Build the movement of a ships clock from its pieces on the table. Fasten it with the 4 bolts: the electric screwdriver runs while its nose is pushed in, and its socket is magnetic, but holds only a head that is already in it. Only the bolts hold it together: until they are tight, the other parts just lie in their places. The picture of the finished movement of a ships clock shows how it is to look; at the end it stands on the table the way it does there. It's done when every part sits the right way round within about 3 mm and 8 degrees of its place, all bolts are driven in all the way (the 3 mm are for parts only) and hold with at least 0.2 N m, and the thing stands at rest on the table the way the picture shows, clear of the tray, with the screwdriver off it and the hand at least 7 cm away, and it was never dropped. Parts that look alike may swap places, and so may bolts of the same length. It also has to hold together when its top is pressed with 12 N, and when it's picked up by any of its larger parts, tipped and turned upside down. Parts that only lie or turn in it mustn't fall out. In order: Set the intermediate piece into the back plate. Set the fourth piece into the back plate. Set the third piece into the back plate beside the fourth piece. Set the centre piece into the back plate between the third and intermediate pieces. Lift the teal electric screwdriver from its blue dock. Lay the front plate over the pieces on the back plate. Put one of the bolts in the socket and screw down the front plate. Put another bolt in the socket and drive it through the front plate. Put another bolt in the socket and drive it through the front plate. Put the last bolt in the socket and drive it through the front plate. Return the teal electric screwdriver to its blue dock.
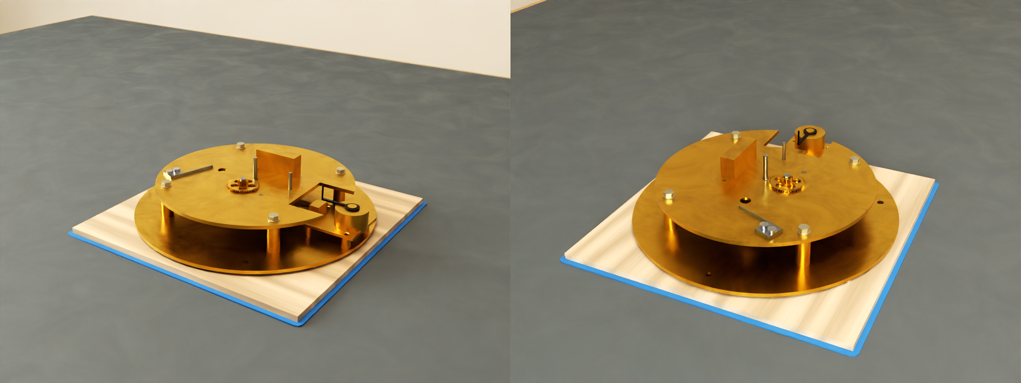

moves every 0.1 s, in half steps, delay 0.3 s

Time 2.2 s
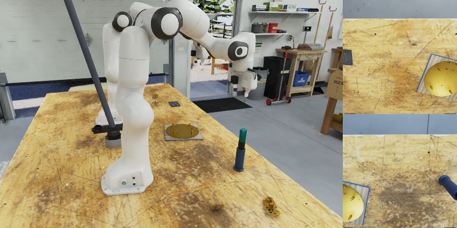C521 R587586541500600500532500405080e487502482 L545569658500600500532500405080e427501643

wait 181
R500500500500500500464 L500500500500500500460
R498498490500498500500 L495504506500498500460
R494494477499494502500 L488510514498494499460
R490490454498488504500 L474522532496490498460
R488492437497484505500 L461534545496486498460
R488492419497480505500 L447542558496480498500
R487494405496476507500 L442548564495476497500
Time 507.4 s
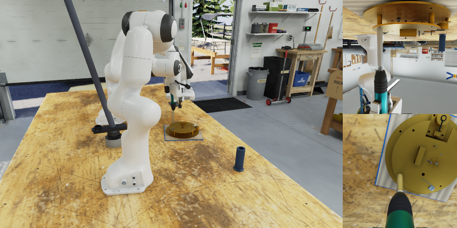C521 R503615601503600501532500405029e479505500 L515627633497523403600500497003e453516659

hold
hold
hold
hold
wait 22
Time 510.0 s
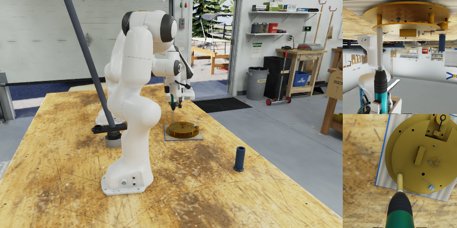C521 R503615601503600501532500405029e479505500 L515627633497523403600500497003e453516659

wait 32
R501504498
R500500500
R502490501
R501478503
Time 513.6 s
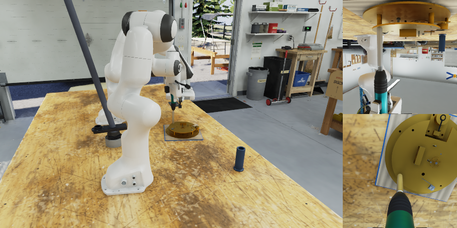C521 R504615601503600501532500405029e479505500 L515627633497523403600500497003e453516659

R503458504
R501434507
R503418511
R506410519
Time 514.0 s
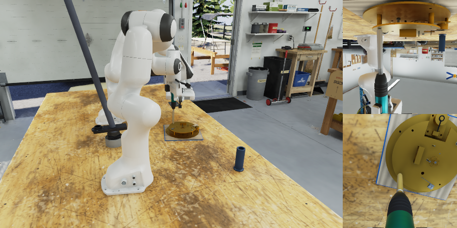C521 R504610601503600501532500405029e477504498 L515627633497523403600500497003e453516659

R514410530
R517418541
R521426550
R523438559
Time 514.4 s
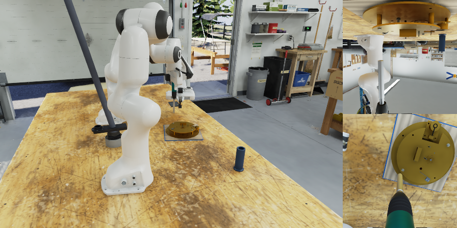C521 R505592605503600501532500405029e474503495 L515627633497523403600500497003e453516659

R525458569
R526478575
R525494572
R523498564
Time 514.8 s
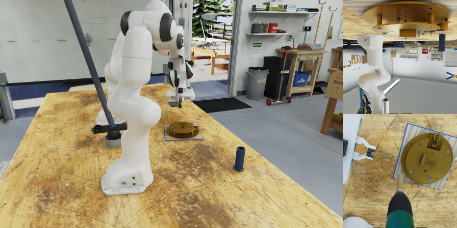C521 R510579617503600501532500405029e480507502 L515627633497523403600500497003e453516659

R516502547
R511500531
R505500516
hold
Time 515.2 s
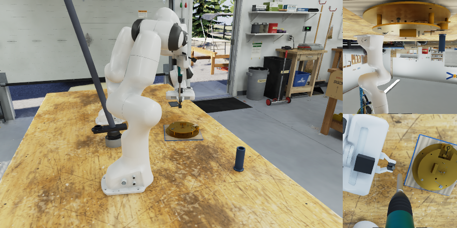C521 R515578631502600501532500405029e486515514 L515627633497523403600500497003e453516659

hold
hold
hold
hold
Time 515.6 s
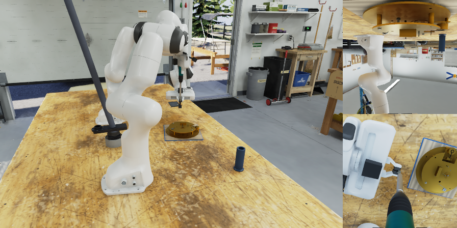C521 R515579633503600501532500405029e487517516 L515627633497523403600500497003e453516659

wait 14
R500502500
R499506502
R499510502
R499512502
R501512503
R501512503
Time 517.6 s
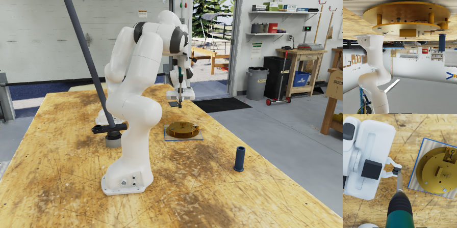C521 R515580633503600501532500405029e487517516 L515627633497523403600500497003e453516659

R502510501 L500498500
R502510501
R500510500
R500510500
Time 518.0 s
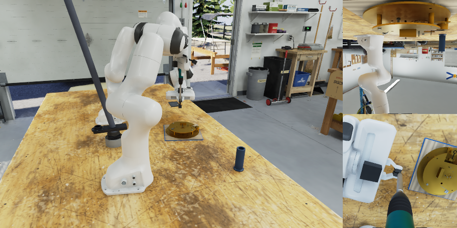C521 R515583633503600501532500405029e488517516 L515627633497523403600500497003e453516659

R500512500
R501512498
R499512497
hold
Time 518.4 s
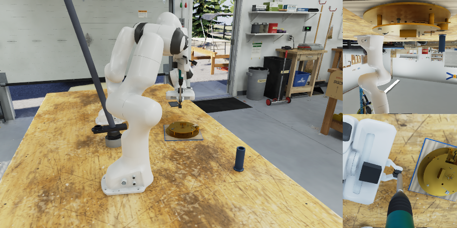C521 R516584633503600501532500405029e488518517 L515627633497523403600500497003e453516659

hold
R500506500
R500504500
R500502500
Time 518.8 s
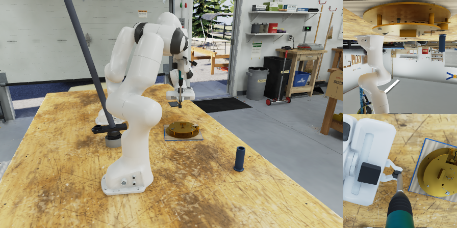C521 R515585633503600501532500405029e488517516 L515627633497523403600500497002e453516659

hold
hold
hold
hold
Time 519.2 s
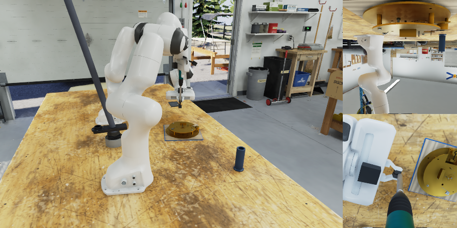C521 R516585633503600501532500405029e488518517 L515627633497523403600500497002e453516659

hold
hold
hold
hold
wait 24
